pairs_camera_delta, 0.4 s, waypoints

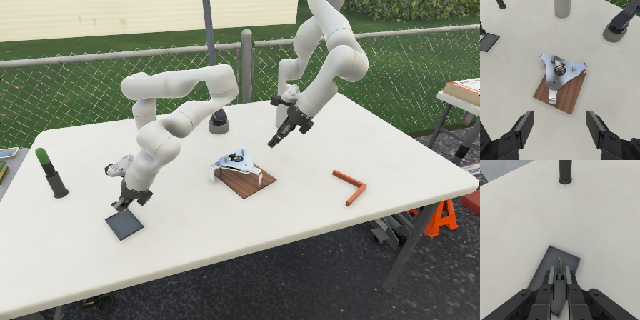R -359 139 859, -53 58 61, 37 -49 79, 13. L 122 -75 912, -48 54 69, 46 -51 73, 76. Camera 679, 0 -82 -58

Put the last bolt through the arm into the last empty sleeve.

R: position x=+104 y=-52 z=+28 rotation rx=+10.3 ry=-3.3 rz=-21.9 grip=-13 | L: position x=+0 y=+0 z=+0
